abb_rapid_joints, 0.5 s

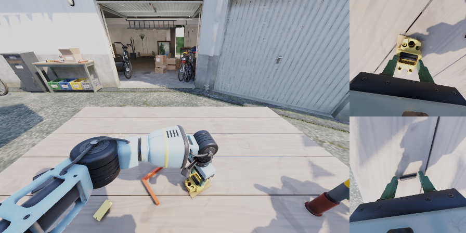R joints 91 80 -86 55 99 -69 -135, 389 -731 20, 0 0 -100, 95 31 0, 55. L joints 107 -5 -94 72 -99 83 -164, 480 -99 58, 0 0 -100, 88 48 0, 50. Torso joints 398. Base. Camera 206 0 562, 83 0 -56, 0 -100 0
T_ROB_R: MoveAbsJ [90.6,79.9,-85.8,55.1,99.0,-69.3,-134.9], vmax, fine, tool0;
T_ROB_R: g_MoveTo 55.3;
T_ROB_L: MoveAbsJ [106.6,-5.2,-94.3,71.7,-99.3,83.5,-163.7], vmax, fine, tool0;
T_ROB_L: g_MoveTo 50.3;
Set_torso [398.4];
Set_base [0.0,0.0,0.0];

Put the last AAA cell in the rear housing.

T_ROB_R: g_MoveTo 46.3;
Set_base [0.0,0.1,0.0];
